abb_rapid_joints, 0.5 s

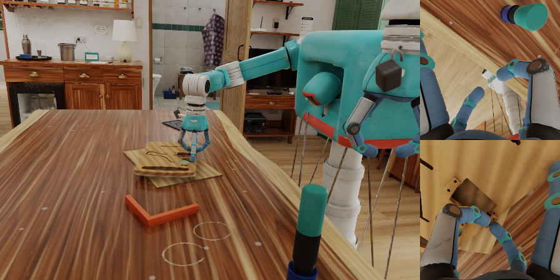R joints 69 22 -64 78 -112 91 72, 489 -60 803, 0 0 -100, -99 12 0, 4, tips 0 -9 111, 86 0 116, 0 9 112, -86 0 116. L joints 55 122 -57 103 -65 85 -1, 303 588 1030, 0 0 -100, 100 -1 0, 26, tips 0 20 111, 96 0 109, 0 -20 111, -92 0 112. Torso joints 400. Base. Camera 577 951 1166, -13 -94 -30, -99 12 5
T_ROB_R: MoveAbsJ [69.0,22.2,-63.6,77.8,-111.5,91.0,71.6], vmax, fine, tool0;
T_ROB_R: g_MoveTo 4.3;
T_ROB_R: Set_thumb [0.0,-9.0,111.1];
T_ROB_R: Set_index [86.1,0.0,115.8];
T_ROB_R: Set_middle [0.0,8.7,111.9];
T_ROB_R: Set_ring [-85.8,0.0,115.8];
T_ROB_L: MoveAbsJ [54.6,121.9,-56.8,103.3,-64.8,84.6,-0.5], vmax, fine, tool0;
T_ROB_L: g_MoveTo 26.3;
T_ROB_L: Set_thumb [0.0,19.9,111.0];
T_ROB_L: Set_index [96.1,0.0,108.7];
T_ROB_L: Set_middle [0.0,-19.8,111.5];
T_ROB_L: Set_ring [-92.4,0.0,111.9];
Set_torso [400.2];
Set_base [0.0,0.0,0.0];

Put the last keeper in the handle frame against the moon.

T_ROB_R: MoveAbsJ [68.6,21.4,-64.0,76.5,-112.1,90.1,72.3], vmax, fine, tool0;
T_ROB_R: g_MoveTo 0.0;
T_ROB_R: Set_thumb [0.0,-6.9,110.1];
T_ROB_R: Set_index [87.6,0.0,115.3];
T_ROB_R: Set_middle [0.0,5.4,109.6];
T_ROB_R: Set_ring [-87.6,0.0,114.6];
T_ROB_L: Set_index [96.1,0.0,108.9];
T_ROB_L: Set_middle [0.0,-19.9,111.4];
T_ROB_L: Set_ring [-96.0,0.0,108.4];
